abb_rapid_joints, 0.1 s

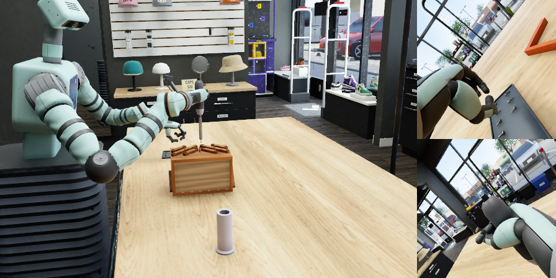R joints 37 44 -14 115 71 -36 95, 555 -106 324, 14 99 -2, 99 -14 2, 0, tips 11 45 98, 17 26 97, 5 35 64. L joints 26 44 -35 124 23 -81 76, 504 177 67, 35 1 -94, -93 11 -35, 0, tips 14 -30 91, 16 -49 92, 5 -37 63. Torso joints 210. Base. Camera 354 -1507 543, 16 95 -27, 99 -17 -3
T_ROB_R: MoveAbsJ [37.2,44.4,-14.1,115.0,71.2,-36.0,94.8], vmax, fine, tool0;
T_ROB_R: g_MoveTo 0.0;
T_ROB_R: Set_thumb [10.7,45.3,98.1];
T_ROB_R: Set_index [17.1,26.3,96.5];
T_ROB_R: Set_middle [5.0,35.3,64.2];
T_ROB_L: MoveAbsJ [26.4,43.6,-35.5,123.7,23.2,-81.4,76.4], vmax, fine, tool0;
T_ROB_L: g_MoveTo 0.3;
T_ROB_L: Set_thumb [14.5,-29.8,90.5];
T_ROB_L: Set_index [15.5,-48.9,91.8];
T_ROB_L: Set_middle [5.2,-36.5,62.6];
Set_torso [210.2];
Set_base [0.0,0.0,0.0];

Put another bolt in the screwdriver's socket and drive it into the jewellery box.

T_ROB_R: MoveAbsJ [37.4,44.6,-14.0,115.2,71.1,-36.3,95.1], vmax, fine, tool0;
T_ROB_R: Set_thumb [18.8,58.1,92.1];
T_ROB_R: Set_index [19.2,15.5,88.5];
T_ROB_R: Set_middle [5.2,35.9,61.7];
T_ROB_L: MoveAbsJ [25.5,45.1,-33.8,121.1,28.3,-75.9,78.6], vmax, fine, tool0;
T_ROB_L: g_MoveTo 0.0;
T_ROB_L: Set_thumb [14.6,-29.6,90.2];
T_ROB_L: Set_index [15.2,-48.1,92.1];
T_ROB_L: Set_middle [5.2,-36.6,62.7];
Set_base [0.0,-0.1,0.0];
